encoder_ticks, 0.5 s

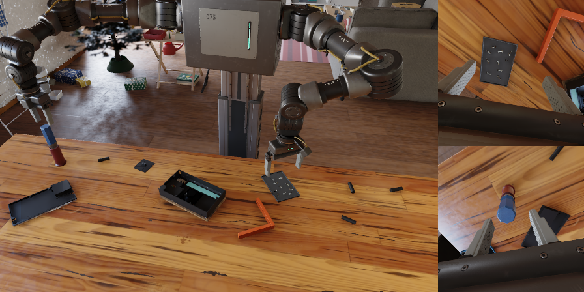R joints 104 70 -123 69 -73 11 95, 441 -668 228, -1 0 -100, 9 100 0, 58. L joints 88 40 -117 125 -68 -17 28, 388 269 152, 0 1 -100, 58 -81 -1, 110. Torso joints 827. Base. Camera 1221 291 892, -75 -23 -62, -28 96 -2
3234,2847,648,2838,1214,2177,3124,58,3052,2504,722,3474,1275,1856,2363,110,827,0,0,2048

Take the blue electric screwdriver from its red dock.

3225,2846,635,2825,1238,2184,3001,58,3052,2503,722,3474,1274,1856,2364,110,827,0,0,2048
